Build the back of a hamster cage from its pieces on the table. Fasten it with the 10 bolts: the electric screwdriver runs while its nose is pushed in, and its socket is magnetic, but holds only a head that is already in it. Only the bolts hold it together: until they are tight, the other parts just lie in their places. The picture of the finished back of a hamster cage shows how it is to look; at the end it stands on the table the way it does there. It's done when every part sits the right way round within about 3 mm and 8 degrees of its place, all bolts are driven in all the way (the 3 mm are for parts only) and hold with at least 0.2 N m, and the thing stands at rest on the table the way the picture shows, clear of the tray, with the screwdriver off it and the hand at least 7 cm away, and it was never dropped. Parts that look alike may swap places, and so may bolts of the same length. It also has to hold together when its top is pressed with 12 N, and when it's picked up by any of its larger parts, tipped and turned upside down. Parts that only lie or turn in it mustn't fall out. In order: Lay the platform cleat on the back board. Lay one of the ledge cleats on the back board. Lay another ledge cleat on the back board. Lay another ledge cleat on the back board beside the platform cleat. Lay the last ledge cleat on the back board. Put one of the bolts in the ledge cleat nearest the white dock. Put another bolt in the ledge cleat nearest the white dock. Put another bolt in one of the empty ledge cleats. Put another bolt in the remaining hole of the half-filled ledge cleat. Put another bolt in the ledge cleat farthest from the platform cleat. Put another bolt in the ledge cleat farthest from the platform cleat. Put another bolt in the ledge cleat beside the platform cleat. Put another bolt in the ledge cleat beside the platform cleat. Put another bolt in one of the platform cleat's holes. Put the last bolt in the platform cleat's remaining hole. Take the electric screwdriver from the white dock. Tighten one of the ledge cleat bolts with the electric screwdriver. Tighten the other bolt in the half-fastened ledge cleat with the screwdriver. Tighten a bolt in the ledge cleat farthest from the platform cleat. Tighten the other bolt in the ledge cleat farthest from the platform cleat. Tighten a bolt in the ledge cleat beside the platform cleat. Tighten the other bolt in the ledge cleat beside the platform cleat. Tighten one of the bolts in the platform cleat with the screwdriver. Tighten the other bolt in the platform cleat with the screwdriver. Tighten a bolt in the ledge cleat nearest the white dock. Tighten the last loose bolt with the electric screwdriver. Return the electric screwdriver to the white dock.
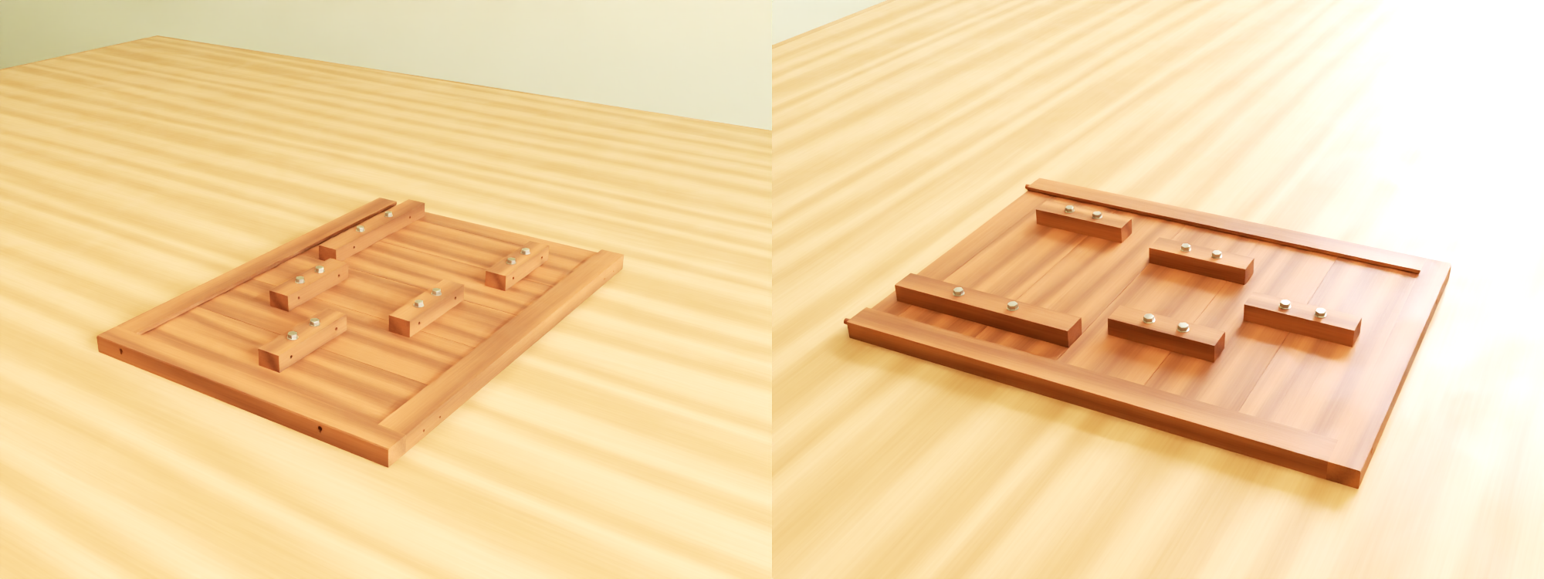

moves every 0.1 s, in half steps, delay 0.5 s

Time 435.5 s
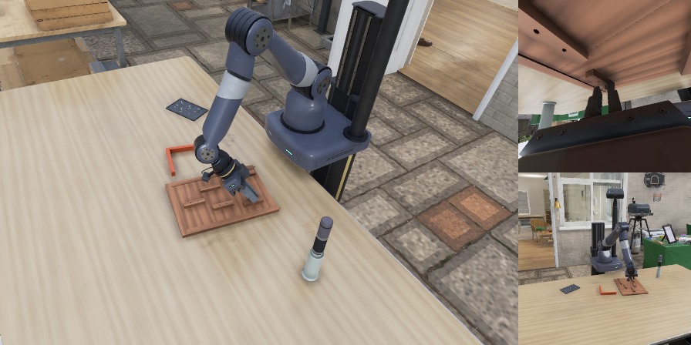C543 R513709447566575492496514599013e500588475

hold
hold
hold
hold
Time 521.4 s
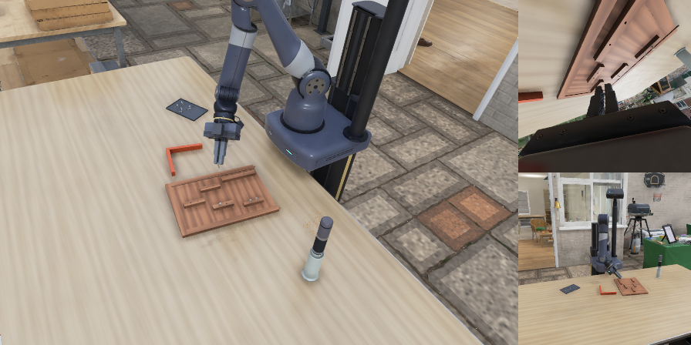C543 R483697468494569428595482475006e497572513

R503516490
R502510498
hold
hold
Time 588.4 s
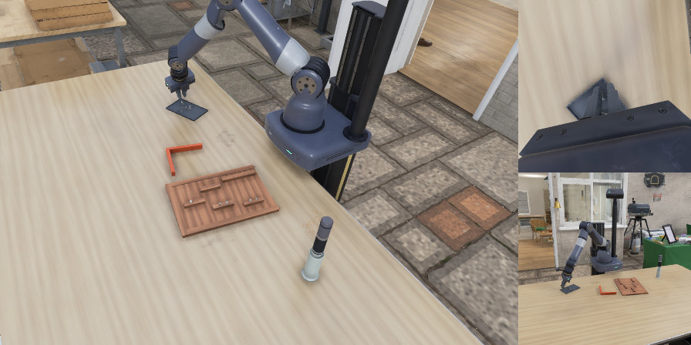C543 R434709590494592539579480558013e485588550

R501504492498496516500
R501504492496496516500
R503504492496498516500
R503504494500498514500
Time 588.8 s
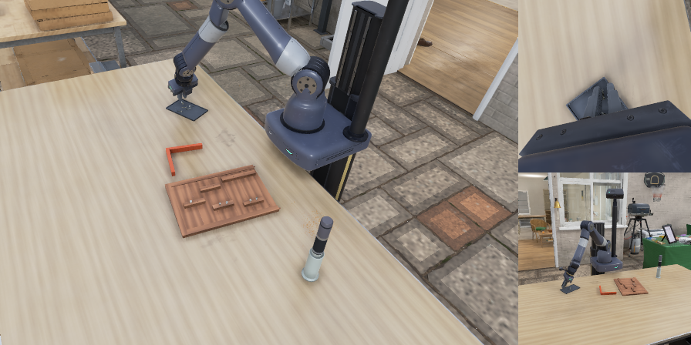C543 R434710588482587545579485560013e486586548

R503504496507498511500
R503506496511500511500
R500506498514500514500
R500506498513500512500
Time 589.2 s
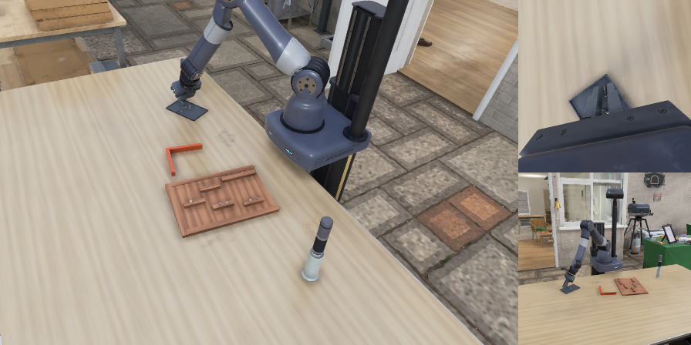C543 R434711587471585543578495562013e487585548

R500506498509500509500
R500506500505500507500
R500504500
R500502500
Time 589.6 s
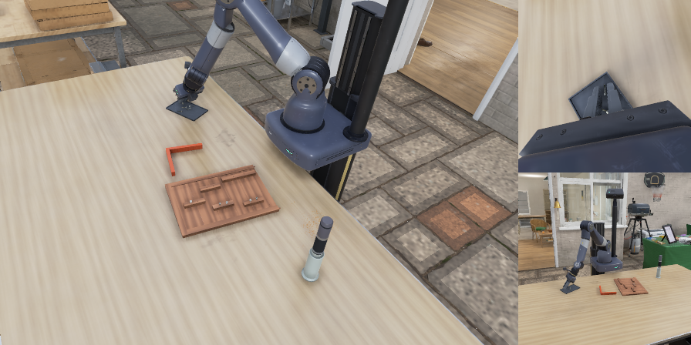C543 R435712586463580547578499563013e486586548

R500502500500500500487
hold
hold
hold
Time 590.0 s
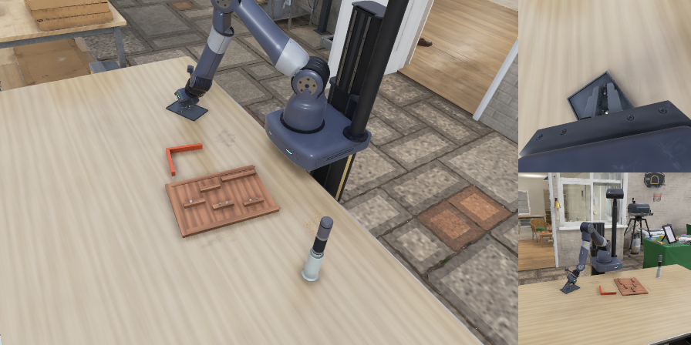C543 R435714586458575552578500563013e483589547

hold
hold
hold
hold
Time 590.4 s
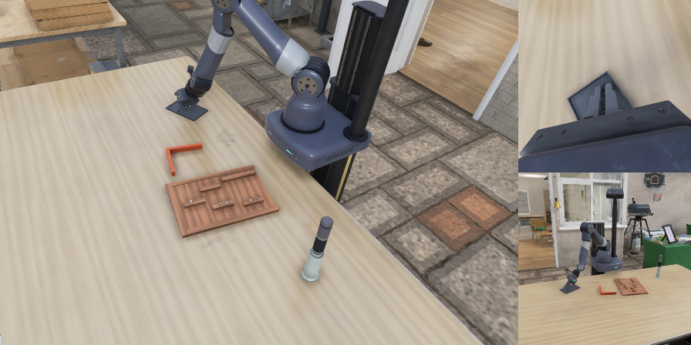C543 R435714586458574552578500563006e483589547

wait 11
R502500500
R502496500
R502490498500498498500
R503480490503492494500
R507474477507484491500
R513470461512472483500
R518470444517460478500
R520472428522446471500
R521474416527436467500
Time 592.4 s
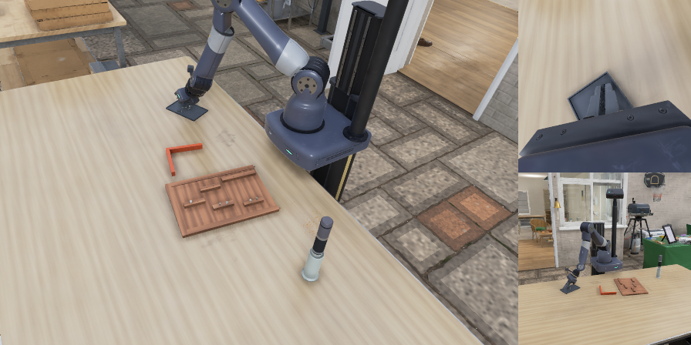C543 R435713586458575552578500563006e484588547

R524476410529432467500
R527476407531428468500
R524476408530426470500
R524474408532424472500
